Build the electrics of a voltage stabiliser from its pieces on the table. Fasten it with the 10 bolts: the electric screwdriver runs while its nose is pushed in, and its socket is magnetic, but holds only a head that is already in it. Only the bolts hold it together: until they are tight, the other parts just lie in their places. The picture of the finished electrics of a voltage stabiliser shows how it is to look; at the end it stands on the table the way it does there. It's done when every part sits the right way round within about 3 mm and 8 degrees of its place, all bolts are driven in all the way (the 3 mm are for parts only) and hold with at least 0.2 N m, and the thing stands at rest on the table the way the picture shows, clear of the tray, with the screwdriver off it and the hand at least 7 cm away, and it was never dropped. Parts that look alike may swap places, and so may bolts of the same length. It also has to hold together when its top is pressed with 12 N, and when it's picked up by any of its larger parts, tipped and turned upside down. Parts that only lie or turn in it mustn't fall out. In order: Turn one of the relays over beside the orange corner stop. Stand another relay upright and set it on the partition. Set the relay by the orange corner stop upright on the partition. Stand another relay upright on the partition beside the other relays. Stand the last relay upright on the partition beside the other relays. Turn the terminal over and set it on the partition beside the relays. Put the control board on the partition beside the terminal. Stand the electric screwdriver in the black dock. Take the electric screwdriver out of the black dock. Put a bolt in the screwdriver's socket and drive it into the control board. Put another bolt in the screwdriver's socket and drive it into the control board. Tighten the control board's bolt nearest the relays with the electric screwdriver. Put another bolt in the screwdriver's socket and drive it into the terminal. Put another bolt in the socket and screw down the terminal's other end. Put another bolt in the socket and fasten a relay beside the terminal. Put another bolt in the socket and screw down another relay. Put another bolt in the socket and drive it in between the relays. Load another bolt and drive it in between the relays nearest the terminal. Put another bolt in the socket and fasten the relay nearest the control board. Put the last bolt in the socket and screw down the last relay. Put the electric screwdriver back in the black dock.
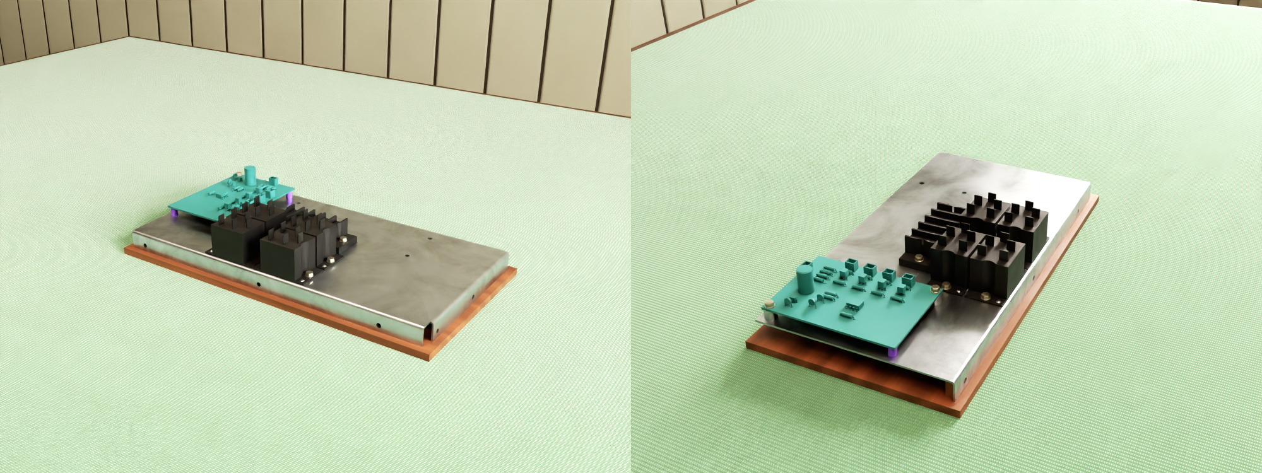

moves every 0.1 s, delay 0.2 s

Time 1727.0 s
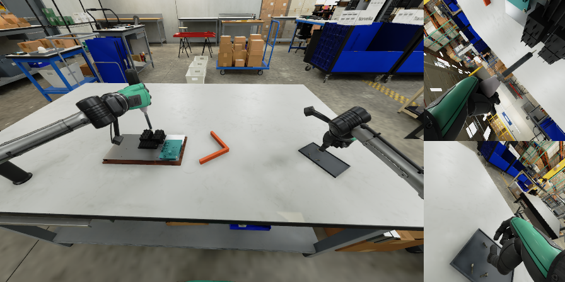C543 R614601349506600505580493559003t518534607i518560608m507543574r490540566l479539559e616568250 L433560382452513587412485454000t516437616i522453618m505469616r491464573l477464570e386548261 E502529

L500503500
L500504499
L500504499
L501504499
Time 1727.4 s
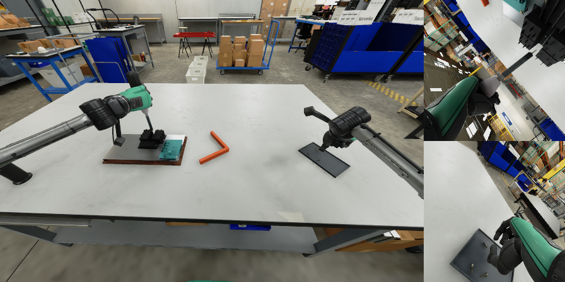C543 R614601349506600505580493559003t518534607i518560608m507543574r490540566l479539559e616568250 L433562382452513587412485454000t516437616i522453618m505469616r491464573l477464570e386549261 E502529

L500504500
L499505500
L499505500
L499504499
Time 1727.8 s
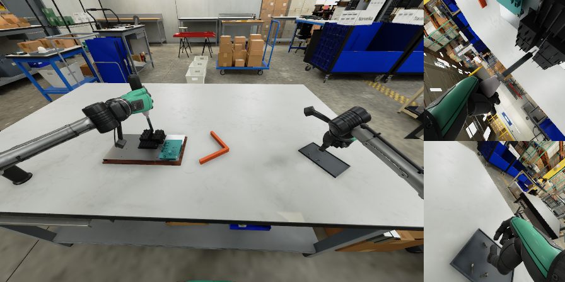C543 R614601349506600505580493559003t518534607i518560608m507543574r490540566l479539559e616568250 L433564382452513587412485454000t516437616i522453618m505469616r491464573l477464570e386550261 E502529

L499502499
L499501499
hold
L500500499
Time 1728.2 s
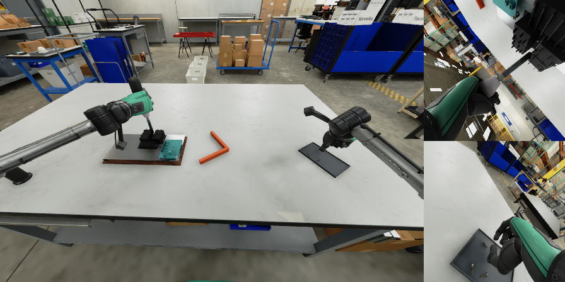C543 R614601349506600505580493559003t518534607i518560608m507543574r490540566l479539559e616568250 L432566382452513587412485454000t516437616i522453618m505469616r491464573l477464570e386551261 E502529

L500500499
hold
L500500500
hold
